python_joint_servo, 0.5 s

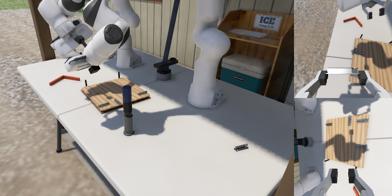R joints 16 9 6 120 33 70 -77, 504 -80 258, -40 40 -82, 89 -2 -45, 20. L joints 30 9 -14 128 76 51 -122, 582 104 253, 8 -79 -61, -99 -11 1, 57. Camera 945 966 587, -56 -67 -48, -77 64 0
right.servo_j([0.280, 0.151, 0.111, 2.093, 0.573, 1.213, -1.349])
right.gripper.move(0.020)
left.servo_j([0.523, 0.149, -0.243, 2.227, 1.324, 0.891, -2.134])
left.gripper.move(0.057)

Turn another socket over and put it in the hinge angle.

right.servo_j([0.239, 0.146, 0.090, 2.078, 0.784, 1.273, -1.142])
left.servo_j([0.534, 0.345, -0.227, 2.068, 1.505, 1.074, -2.298])
left.gripper.move(0.047)
